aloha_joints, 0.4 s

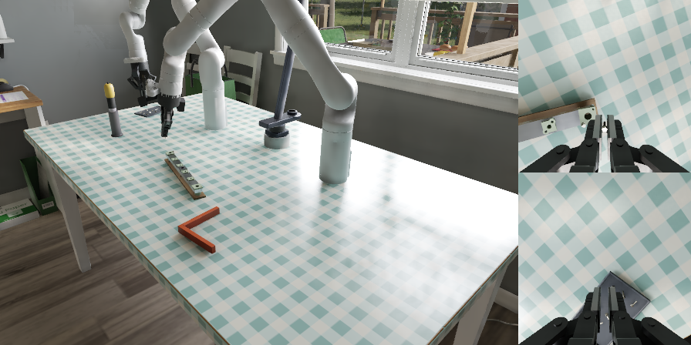R joints -51 26 19 114 -15 47 130, 223 -648 880, 1 11 -99, 77 -64 -6, 8. L joints 59 38 11 93 -21 36 -12, 393 -147 878, 10 -27 -96, -42 -89 20, 5. Camera 981 1032 1339, -59 -68 -44, -76 65 -1
[1.037, 0.662, 0.197, 1.622, -0.370, 0.620, -0.207, 0.06, -0.895, 0.455, 0.339, 1.998, -0.267, 0.827, 2.277, 0.09]

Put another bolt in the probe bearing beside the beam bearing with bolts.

[1.120, 0.704, 0.227, 1.642, -0.205, 0.557, -0.100, 0.00, -0.965, 0.562, 0.322, 2.043, -0.313, 0.592, 2.324, 0.11]
